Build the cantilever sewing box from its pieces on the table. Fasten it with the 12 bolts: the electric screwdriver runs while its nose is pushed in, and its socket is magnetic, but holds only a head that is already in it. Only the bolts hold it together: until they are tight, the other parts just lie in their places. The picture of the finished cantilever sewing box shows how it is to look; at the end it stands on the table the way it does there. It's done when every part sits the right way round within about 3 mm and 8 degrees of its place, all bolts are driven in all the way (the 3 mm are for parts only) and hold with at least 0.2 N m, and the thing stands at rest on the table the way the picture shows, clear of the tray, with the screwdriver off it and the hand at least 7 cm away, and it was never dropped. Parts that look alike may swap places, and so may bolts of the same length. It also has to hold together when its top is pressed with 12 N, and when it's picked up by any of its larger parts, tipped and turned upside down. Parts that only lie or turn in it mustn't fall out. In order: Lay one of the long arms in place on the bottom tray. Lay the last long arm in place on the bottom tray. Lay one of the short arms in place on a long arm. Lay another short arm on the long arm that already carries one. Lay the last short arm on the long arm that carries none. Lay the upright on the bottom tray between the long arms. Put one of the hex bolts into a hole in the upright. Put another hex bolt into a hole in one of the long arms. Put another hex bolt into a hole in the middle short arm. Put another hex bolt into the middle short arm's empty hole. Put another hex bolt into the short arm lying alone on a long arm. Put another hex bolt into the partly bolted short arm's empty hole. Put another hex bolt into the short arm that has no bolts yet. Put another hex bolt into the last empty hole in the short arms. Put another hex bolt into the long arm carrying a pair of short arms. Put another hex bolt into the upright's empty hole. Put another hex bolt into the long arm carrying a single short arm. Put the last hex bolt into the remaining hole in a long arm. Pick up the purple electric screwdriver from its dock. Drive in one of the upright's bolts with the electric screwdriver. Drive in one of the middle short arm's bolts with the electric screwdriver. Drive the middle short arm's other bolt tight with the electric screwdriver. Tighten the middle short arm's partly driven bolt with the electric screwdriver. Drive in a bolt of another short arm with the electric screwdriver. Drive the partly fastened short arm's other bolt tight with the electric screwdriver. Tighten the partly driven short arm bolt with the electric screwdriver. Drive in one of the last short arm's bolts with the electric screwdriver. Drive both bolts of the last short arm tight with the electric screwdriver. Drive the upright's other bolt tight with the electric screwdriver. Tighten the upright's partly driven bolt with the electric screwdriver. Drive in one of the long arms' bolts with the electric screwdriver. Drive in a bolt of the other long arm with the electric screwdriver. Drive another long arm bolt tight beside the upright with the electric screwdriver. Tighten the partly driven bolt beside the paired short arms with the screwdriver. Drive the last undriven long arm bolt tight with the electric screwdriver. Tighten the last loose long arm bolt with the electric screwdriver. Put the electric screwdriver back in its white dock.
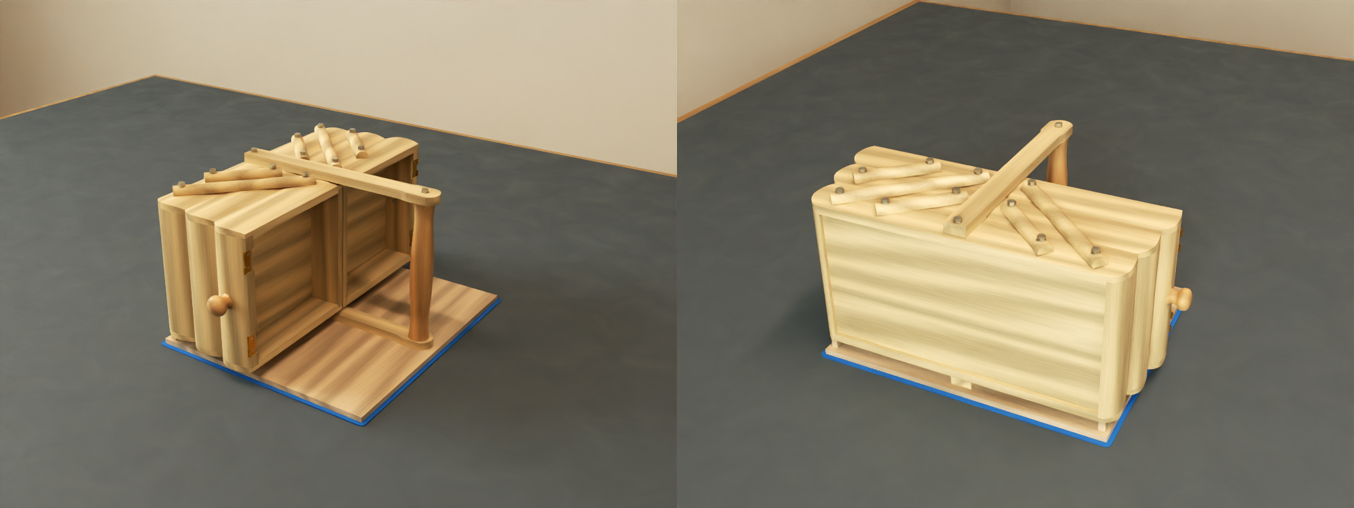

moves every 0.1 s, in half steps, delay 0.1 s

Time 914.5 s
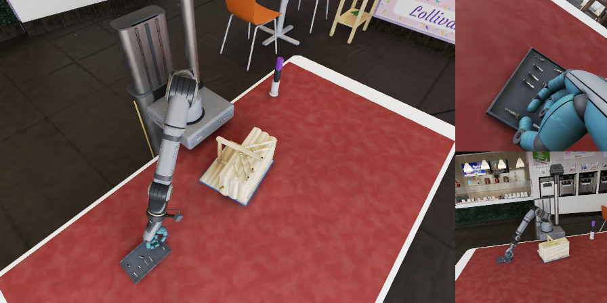C552 R451731331527596490427514433002t515528591i515550592m505536562e472631411

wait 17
R503500497
R509504490
R514510483
R512518482498502500500
R507522487
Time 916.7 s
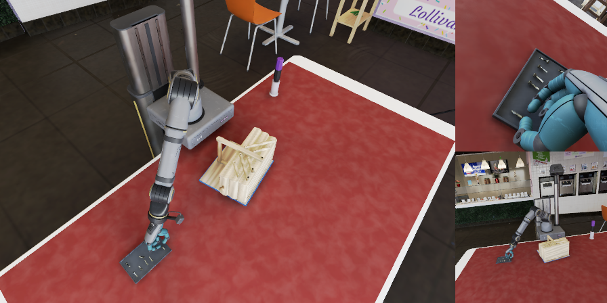C552 R452732329527596490427514433002t515528591i515550592m505536562e473633410

R503516495
R503506497500500500500
hold
hold
hold
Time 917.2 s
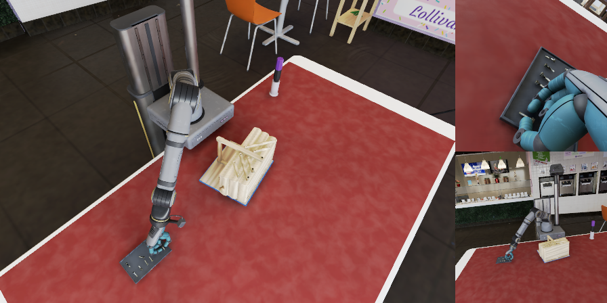C552 R453735327528596490426514434002t515528591i515550592m505536562e474636409

hold
R500500500
R500502500
R500504500
R500506500
R500506500
R496508499t500499500
R495508497
R493510494t499499501i500501500
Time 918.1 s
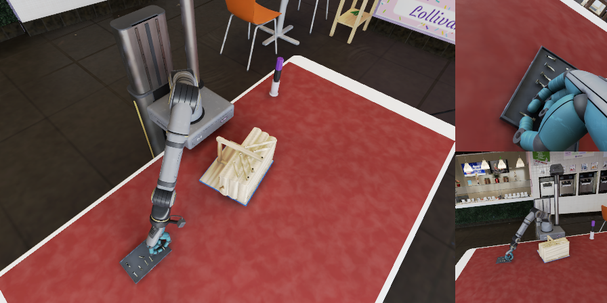C552 R453735327528596489426514434002t515528590i515550591m505536562e474636408

R493508494
R494504492t499500501
R493504494i499504502
R495504495i499504503
Rt500503500i499501502
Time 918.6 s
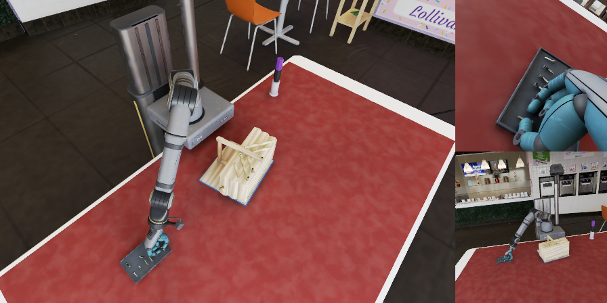C552 R451736326527596489426514434002t514528591i516549590m505536562e473637407

Rt501503499i500500501
R500506500t501504498i500499500m500500498
Ri500499500m500500497
R500500500500500500500t500502499
Rm500500497
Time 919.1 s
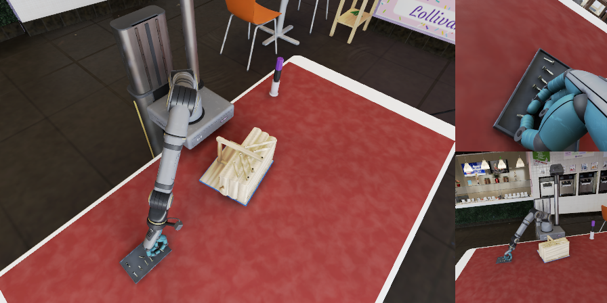C552 R451736326527596489426513434000t515531589i516547590m505536560e472638407

Rt500501500m500500497
Rt500501500i500499500
Rt500501500m500501498
Rt500501500
Rt500501500i500499500
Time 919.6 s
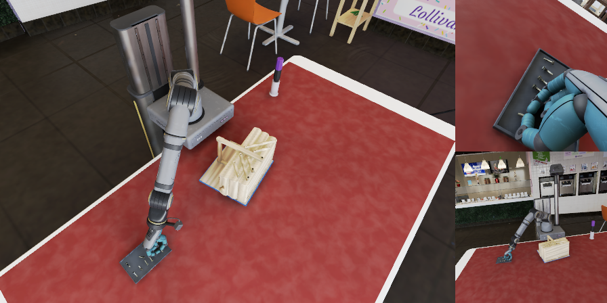C552 R451736326527596489426513434000t515532589i516547590m505537556e472637407

R502502500t500502500i500499500
R502504500
R502506500i500499500m500500499
R502508500i500498500
hold
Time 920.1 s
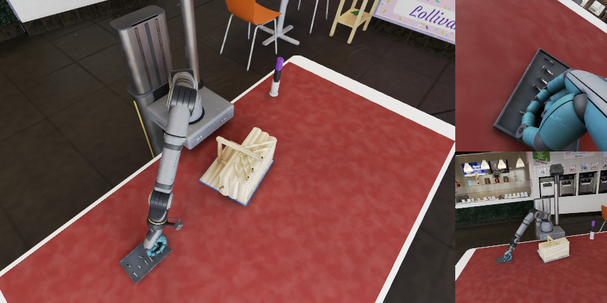C552 R451736326527596489426513434000t515534589i516546590m505537556e472637407

R502510500
R502508500t500502499
R502506500
hold
hold
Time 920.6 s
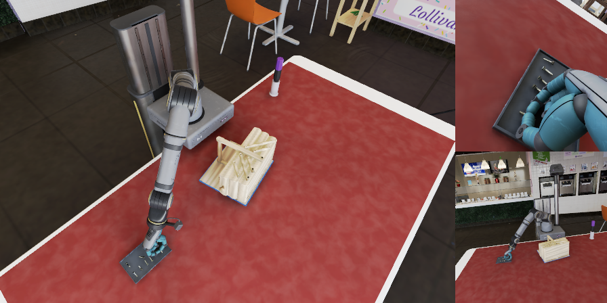C552 R451736325527596489426513434000t515534589i516545590m506537555e473638407

hold
R502504500
hold
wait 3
R502506500
hold
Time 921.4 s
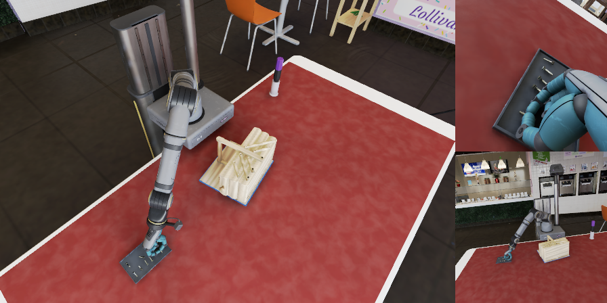C552 R451736325527596489426513434000t515534589i516545590m506537555e472638407

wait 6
R502504500
R504494501
R504482501t500501500i500500501m500500501
R502472500
R500470500i500499500m500500502
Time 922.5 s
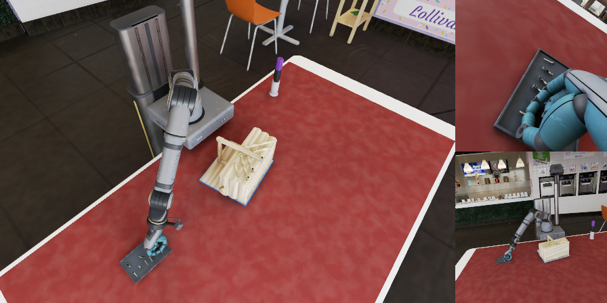C552 R451735326527596489426513434000t515534589i516545591m506537555e473637408

R500480500
hold
hold
Rm500500501
hold
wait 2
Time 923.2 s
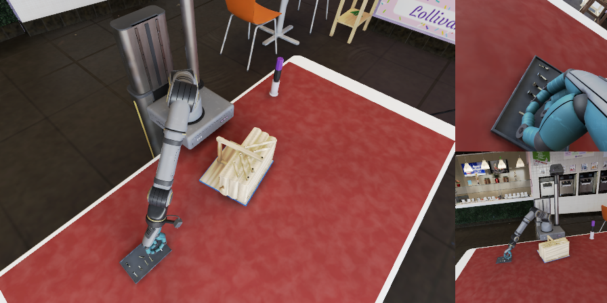C552 R451731326527596489426514434000t515534590i516545591m506537557e473634409

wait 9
Ri500498499
hold
R500498500
R501482502t500501500
R503462503
R511436507503496503500e519466525
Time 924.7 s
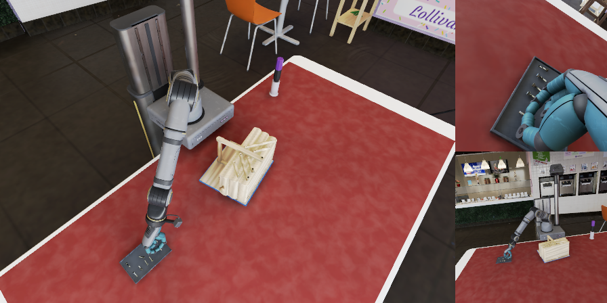C552 R451729326527596489426513434000t515534590i516545591m506537557e473634409

R518418512506492508500
R533404526511488513500
R547400538515486516500
R562406552516484518500
R568418561518482521500
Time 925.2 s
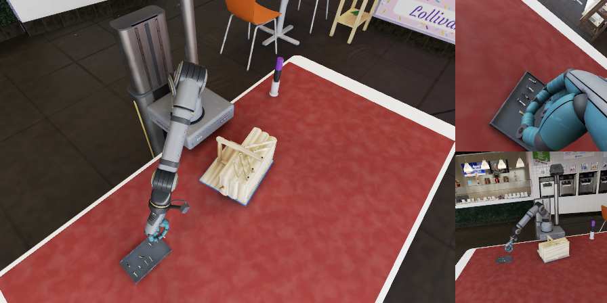C552 R457710331520598497430512429000t515534590i516545591m506537557e479624418

R573428565517482523500
R573438567517482523500
R575446567515482522500
R572454568515482522500
R572462568513484524500
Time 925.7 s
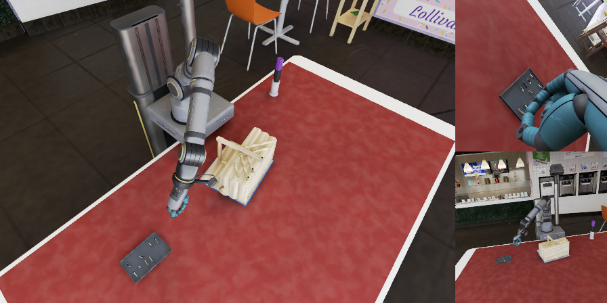C552 R473695346503599510439510421000t515534590i516545591m506537557e488614434

R571470566513484524500
R569474564513484524500
R570478562511484521500
R570480562511484523500
R570482562509484523500
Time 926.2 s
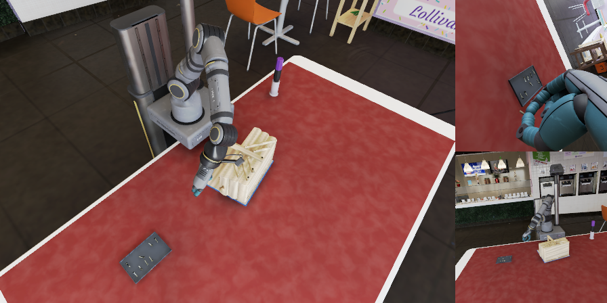C552 R488688361484597518448507415000t515534590i516545591m506537557e492610446

R571484564511482523500
R574486569511482523500
R582490577510480527500
R589494585509480531500
R594502590509478533500
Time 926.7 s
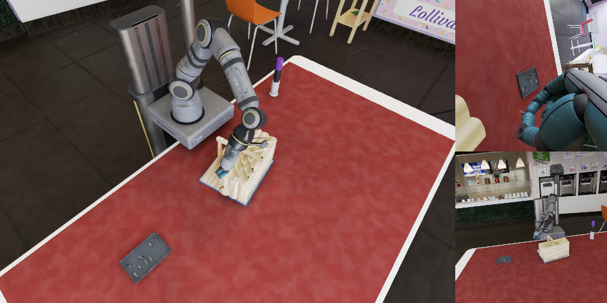C552 R504685377463591520460504409000t515534590i516545591m506537557e494609455

R594508590506476534500
R587518582507478532500
R576526569505480530500
R554532548505484524500
R532532528503490515500
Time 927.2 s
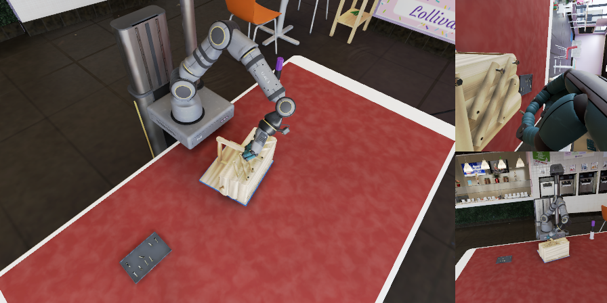C552 R523688396439577516475500403000t515534590i516545591m506537557e504615463

R514522511
R503512503501498502500
hold
R499500498
hold
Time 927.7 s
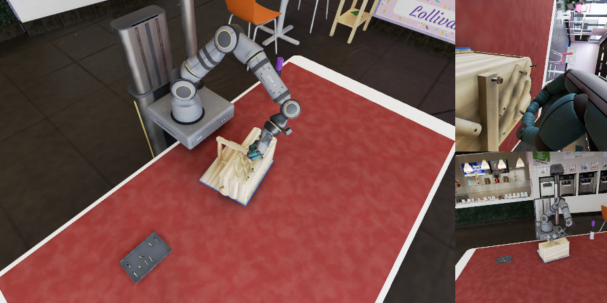C552 R526691398434574514479500402000t515534590i516545591m506537557e509618464

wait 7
R500500498501500506500
R500502498504500517500
R502506499507500530500
R504508499508500537500
R505508497509500539500
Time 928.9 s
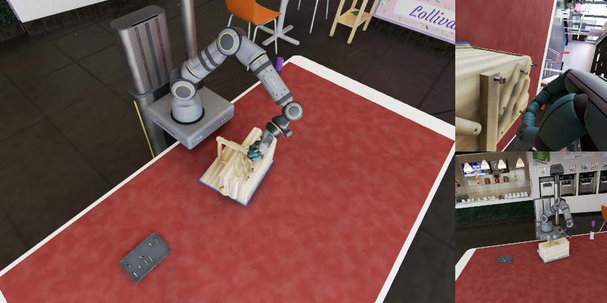C552 R526691398428567515479500402000t515534590i516545591m506537557e512621463

R505508497509500539500
R503508497510500537500
R502510499508500537500
R502514499506500528500
R502518499504500517500
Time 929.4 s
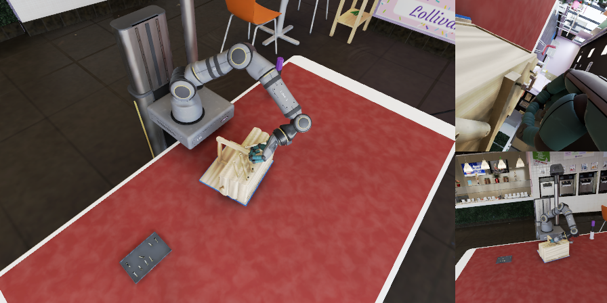C552 R527692398411542519479500402000t515534590i516545591m506537557e520633460

R500516498
hold
hold
hold
hold
hold
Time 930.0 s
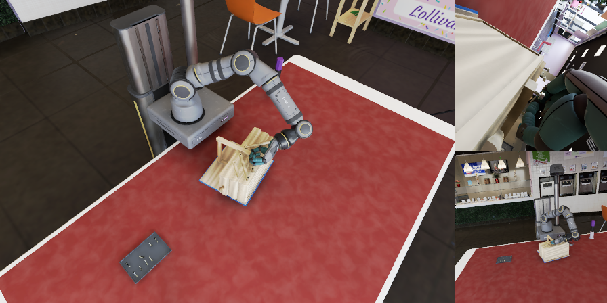C552 R527695398408534520479500402000t515534590i516545591m506537557e523638459

hold
hold
hold
R498500500
hold
R498500501
hold
hold
hold
hold
hold
hold
hold
R499498498
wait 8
R498502500
R498504500
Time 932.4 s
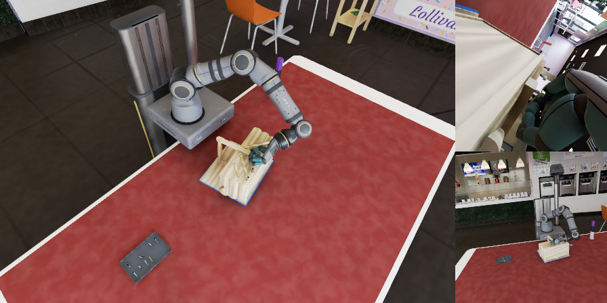C552 R527695398408534520479500402000t515534590i516545591m506537557e523637459

hold
hold
hold
hold
hold
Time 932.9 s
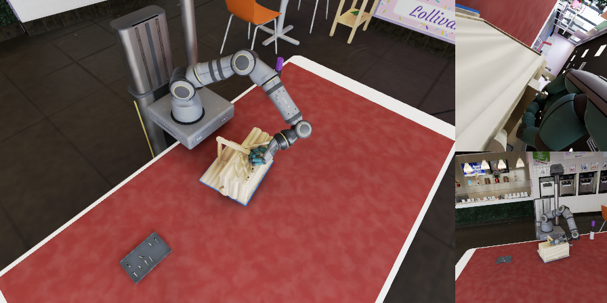C552 R527696398408534520479500402000t515534590i516545591m506537557e523638459

R499500498
hold
hold
hold
hold
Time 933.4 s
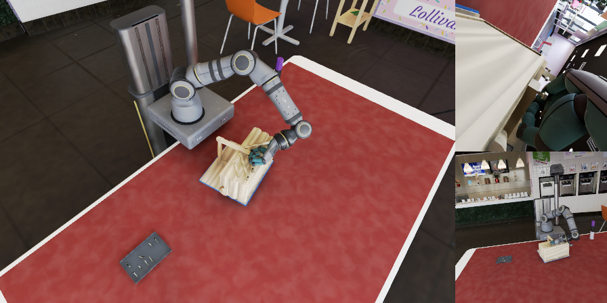C552 R527696398408534520479500402000t515534590i516544591m506537558e523638459

hold
R498496500t500501499
hold
hold
R500498498
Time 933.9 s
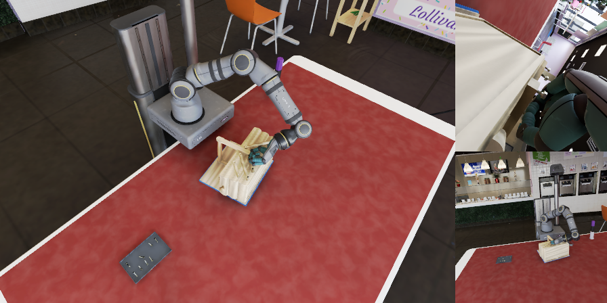C552 R526695398408534520479500402000t515534590i516544591m506537558e523637459

hold
hold
hold
hold
hold
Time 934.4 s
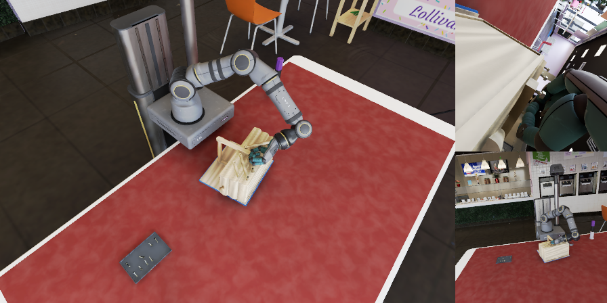C552 R527695398408534520479500402000t515534590i516544591m506537558e523638459

hold
hold
Rt500501500
hold
R500502498
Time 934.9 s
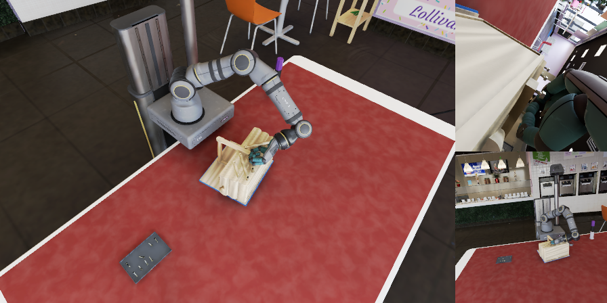C552 R527695398408534520479500402000t515534590i516544591m506537558e523638459

R500504498
hold
hold
hold
hold
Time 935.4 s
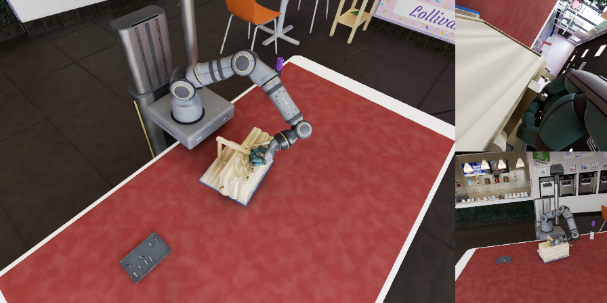C552 R527696398408534520479500402000t515534590i516544591m506537558e523638459

hold
hold
hold
hold
hold
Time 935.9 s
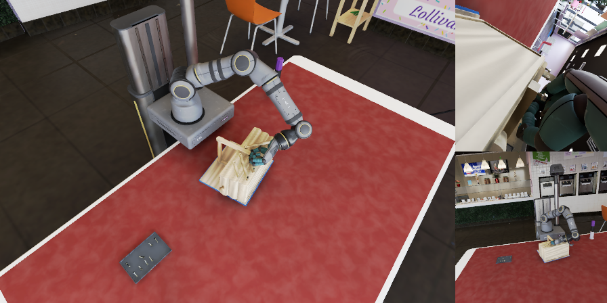C552 R527696398408534520479500402000t515534590i516544591m506537558e523638459

hold
R498498500
hold
R496496499
hold
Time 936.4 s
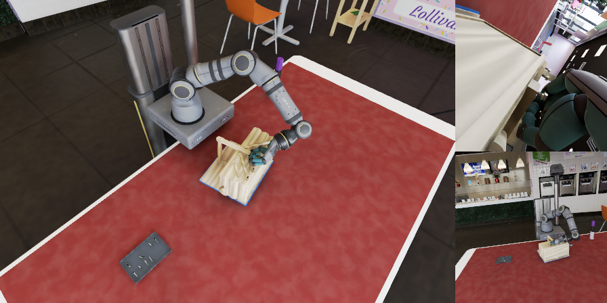C552 R527696398408534520479500402000t515534590i516544591m506537558e523638459

hold
R499500498
hold
hold
hold
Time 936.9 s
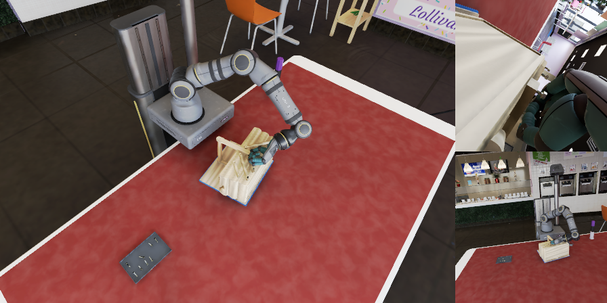C552 R526695398408534520479500402000t515534590i516544591m506537558e523638459

hold
hold
hold
hold
hold
R500500500
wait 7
R499502498
R500504498
hold
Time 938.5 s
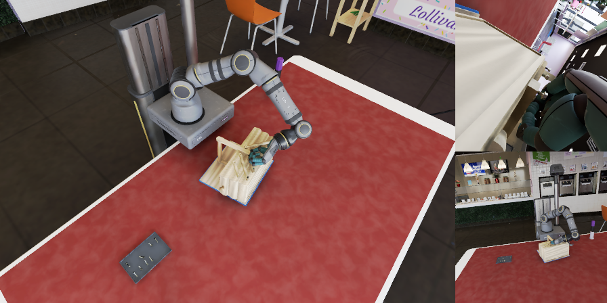C552 R526696398408534520479500402000t515534590i516544591m506537558e523638459

hold
hold
hold
hold
hold
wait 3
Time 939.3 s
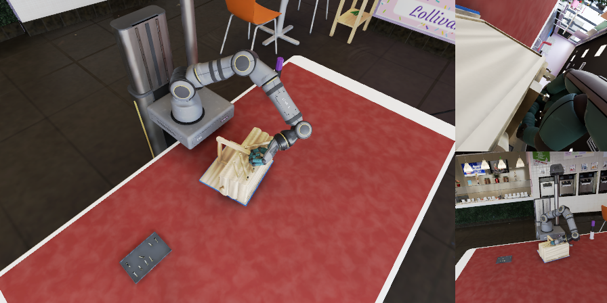C552 R527696398408534520479500402000t515534590i516544591m506537558e523638459

hold
hold
R498498500
hold
R500496500
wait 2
R500500498
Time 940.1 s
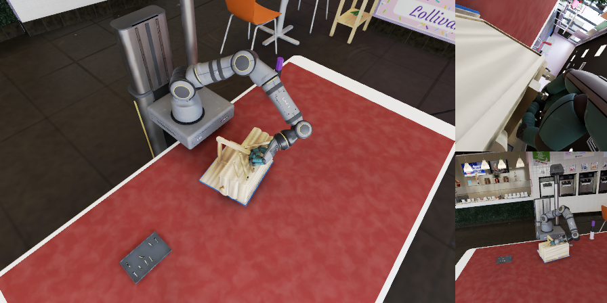C552 R527696398408534520479500402000t515534590i516544591m506537558e523638459

Rt501502499
hold
hold
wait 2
Rt500501499
hold
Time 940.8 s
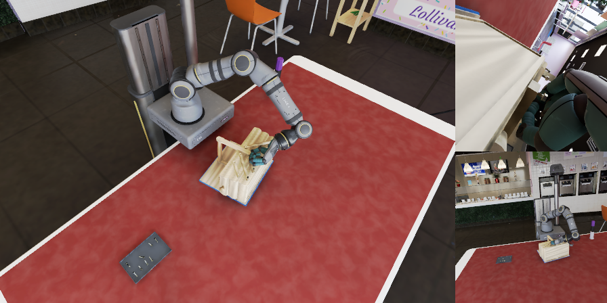C552 R527696398408534520479500402000t515534590i516545591m506537558e523638459

R499502498
R499504498
hold
R498502500
hold
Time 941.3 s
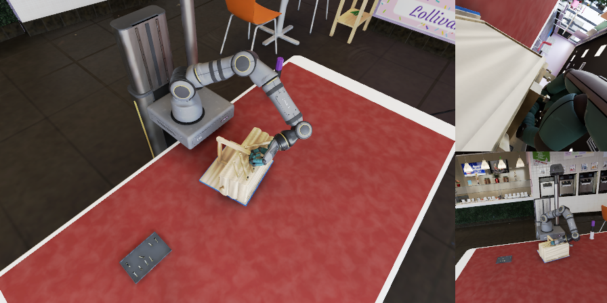C552 R527696398408534520479500402000t515534590i516544591m506537558e523638459

hold
Ri500499500
hold
hold
hold
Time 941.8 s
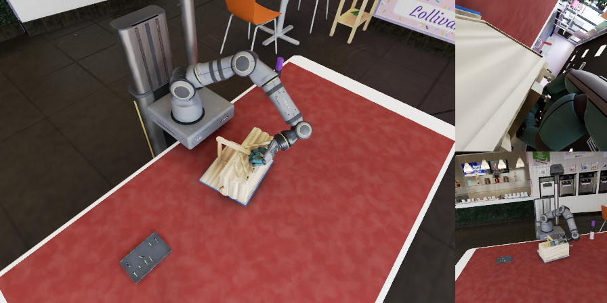C552 R527696398408534520479500402000t515534590i516545591m506537558e523638459

hold
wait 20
Rt500501500
hold
hold
hold
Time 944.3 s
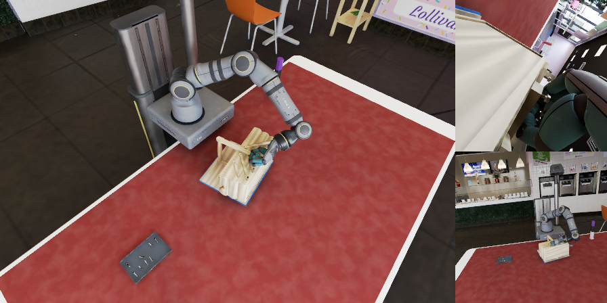C552 R527696398408534520479500402000t515534590i516545591m506537558e523638459

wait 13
R499498498
R499484498
R499468498
R498460500
R498462500
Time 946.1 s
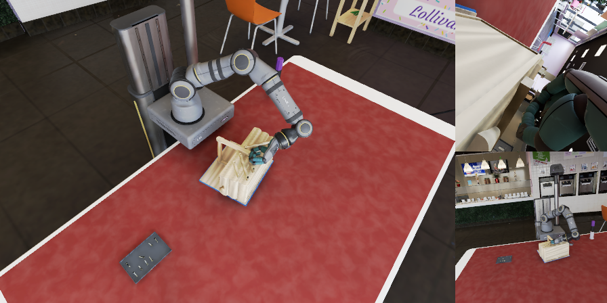C552 R527693398408534520479500402000t515534590i516545591m506537558e522637459

R498474500
hold
hold
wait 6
Ri500498499
hold
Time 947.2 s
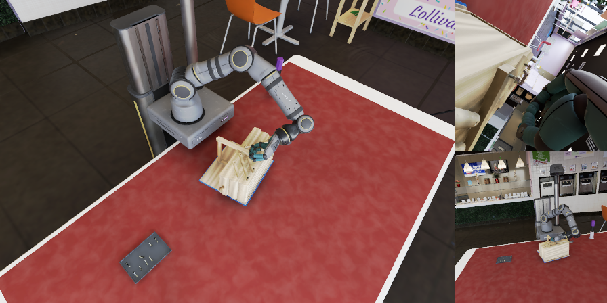C552 R527689398408534520479500402000t515534590i516545591m506537558e521634460

hold
hold
hold
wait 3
R499498498
R496486491499500494500
